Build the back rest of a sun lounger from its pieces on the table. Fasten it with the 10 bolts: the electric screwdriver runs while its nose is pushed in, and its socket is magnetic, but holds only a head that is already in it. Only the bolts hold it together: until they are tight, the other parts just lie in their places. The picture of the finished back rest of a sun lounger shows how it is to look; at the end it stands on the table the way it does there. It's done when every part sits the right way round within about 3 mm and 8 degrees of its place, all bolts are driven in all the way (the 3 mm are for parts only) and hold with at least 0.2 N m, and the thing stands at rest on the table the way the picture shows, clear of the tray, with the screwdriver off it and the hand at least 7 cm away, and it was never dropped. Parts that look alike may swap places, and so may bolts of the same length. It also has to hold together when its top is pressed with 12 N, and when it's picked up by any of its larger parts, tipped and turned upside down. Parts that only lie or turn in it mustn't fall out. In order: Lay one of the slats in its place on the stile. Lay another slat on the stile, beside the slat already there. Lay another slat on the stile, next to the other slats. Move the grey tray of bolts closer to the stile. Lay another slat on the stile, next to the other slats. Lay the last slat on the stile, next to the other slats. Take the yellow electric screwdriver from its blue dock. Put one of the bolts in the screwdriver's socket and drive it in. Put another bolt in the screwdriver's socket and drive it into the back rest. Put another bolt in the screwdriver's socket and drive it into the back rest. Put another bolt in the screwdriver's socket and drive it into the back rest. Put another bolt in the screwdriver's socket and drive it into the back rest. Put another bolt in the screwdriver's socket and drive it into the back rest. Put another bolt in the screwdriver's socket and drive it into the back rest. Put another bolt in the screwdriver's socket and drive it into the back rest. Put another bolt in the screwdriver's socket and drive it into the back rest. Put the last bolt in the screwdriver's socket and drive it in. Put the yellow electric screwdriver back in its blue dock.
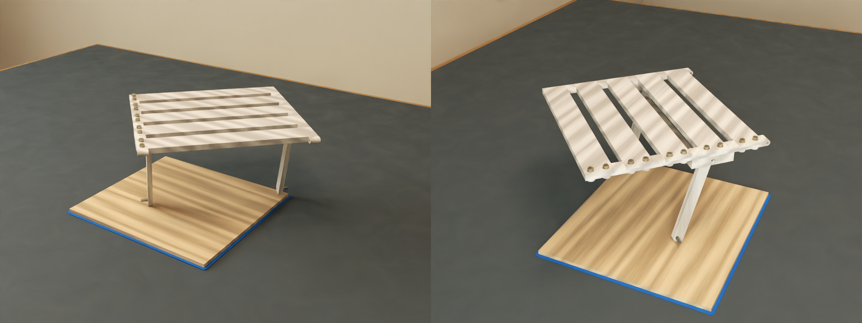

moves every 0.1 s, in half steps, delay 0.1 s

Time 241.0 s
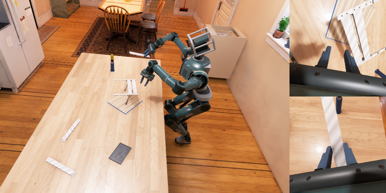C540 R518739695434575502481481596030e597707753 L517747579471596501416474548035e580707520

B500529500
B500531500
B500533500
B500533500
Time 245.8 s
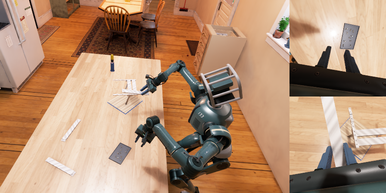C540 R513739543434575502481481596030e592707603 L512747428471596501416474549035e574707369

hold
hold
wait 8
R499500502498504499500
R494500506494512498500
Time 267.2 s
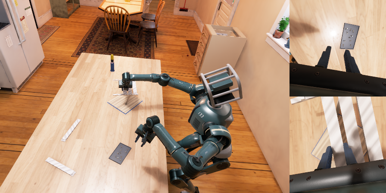C540 R479761576494590542599501512030e556716560 L512747428471596501416474549035e574707369

hold
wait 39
R500502500500502500515
R500502500500502500505
hold
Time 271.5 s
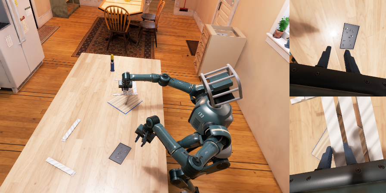C540 R479761575494590542599501512037e556716559 L512747428471596501416474549035e574707369

hold
R500498500 L497502501
R501496492 L490508503499500496500
R502492484 L483516507500498494540
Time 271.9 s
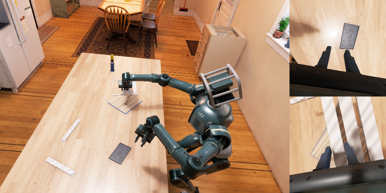C540 R479761575494590542599501511035e556716559 L511748428472596501416475549035e574707369

R502490475 L471526511501498492540
R501486473 L460534515500498489540
R501480475 L455538520500498489540
R503476480500498500500 L452540521500498489540
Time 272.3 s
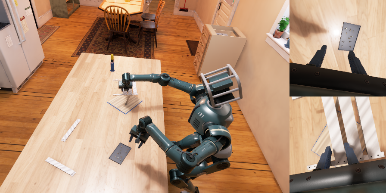C540 R480758570494590542599501512035e556714558 L503755431480598501414482547066e566710377

R505474485497496501500 L455540520500498489540
R510470484496490501500 L455542520499498491535
R521458476490480503500 L455544518499498491500
R538450465486470503500 L458546517499500491500
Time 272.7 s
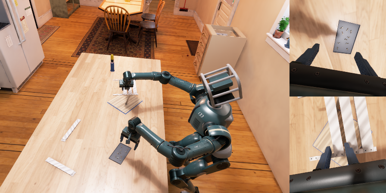C540 R482751565490592538598503520035e559709564 L493764435489599501412490546102e558714389

R555456460485464505500 L463544514501500492500
R567462456485460507500 L466544513501498492500
R578468456484458509500 L470548513499498491500
R585474454486456510500 L474552512498498493500
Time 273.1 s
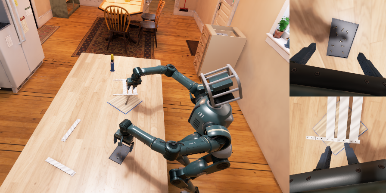C540 R496742556475594523588512547035e571705583 L485774438496600501411496545110e552719400

R587478455487454512500 L480550508498498493500
R581482459489454513500 L489544502499498496500
R560486469490464511500 L496530501
R538492478493474508500 L499518502500500500500
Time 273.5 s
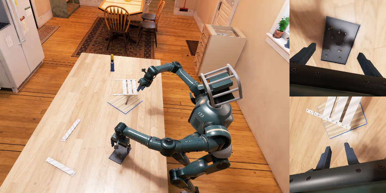C540 R512738549462592507569523569035e582706595 L482783439500600500410500544110e550724407

R519498488496484505500
hold
hold
hold
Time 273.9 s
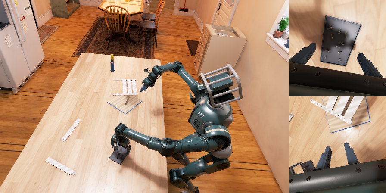C540 R515737547458591501561527574035e586708599 L482785439500600500410500544110e550725408

hold
R500500500
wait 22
L500508500
L500520500
L500528500
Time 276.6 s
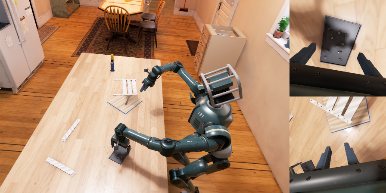C540 R515737547459591501561527574035e586708599 L482786439500600500410500544110e550726408

L500530500
L500528500
L500520500
L500514500
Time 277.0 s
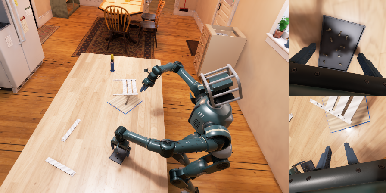C540 R515737547459591501561527574035e586708599 L482791439500600500410500544110e550729408

L500510500
hold
hold
L500500500500500500475
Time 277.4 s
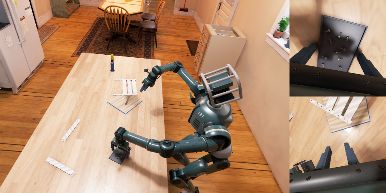C540 R515737547459591501561527574035e586708599 L482794439500600500410500544110e550730408

hold
hold
hold
hold
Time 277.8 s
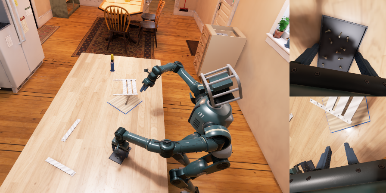C540 R515737547459591501561527574035e586708599 L482794439500600500410500544096e550730409

hold
hold
hold
hold
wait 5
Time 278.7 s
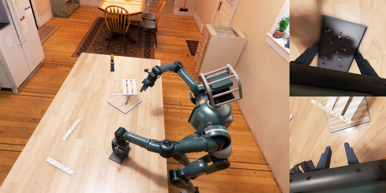C540 R515737547459591501561527574035e586708599 L482794439500600500410500544096e550730409

hold
hold
hold
hold
hold
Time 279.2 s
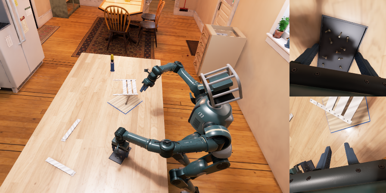C540 R515737547459591501561527574035e586708599 L482794439500600500410500544096e550730409

hold
hold
hold
hold
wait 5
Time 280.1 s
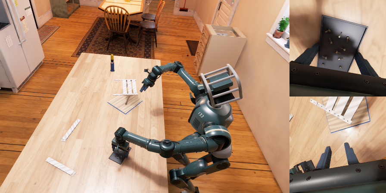C540 R515737547459591501561527574035e586708599 L482794439500600500410500544096e550730409

hold
hold
hold
hold
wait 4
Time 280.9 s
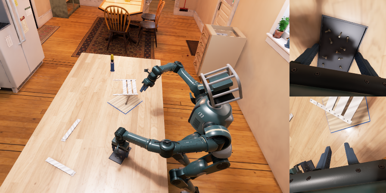C540 R515737547459591501561527574035e586708599 L482794439500600500410500544096e550730408

hold
hold
hold
hold
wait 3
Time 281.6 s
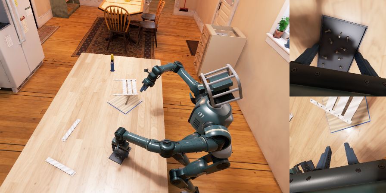C540 R515737547459591501561527574035e586708599 L482794439500600500410500544096e550730409

hold
hold
hold
hold
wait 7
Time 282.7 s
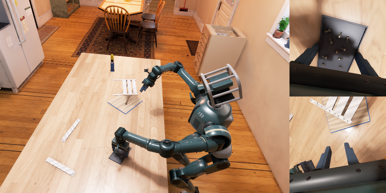C540 R515737547459591501561527574035e586708599 L482794439500600500410500544096e550730409

hold
hold
hold
hold
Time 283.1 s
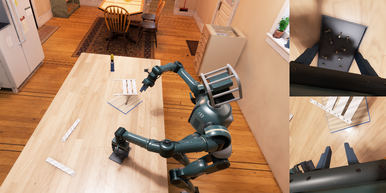C540 R515737547459591501561527574035e586708599 L482794439500600500410500544096e550730409

hold
hold
hold
hold
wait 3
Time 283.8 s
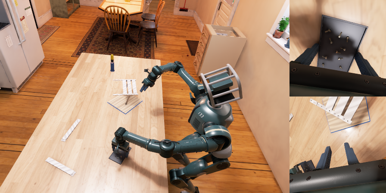C540 R515737547459591501561527574035e586708599 L482794439500600500410500544096e550730408

hold
hold
hold
hold
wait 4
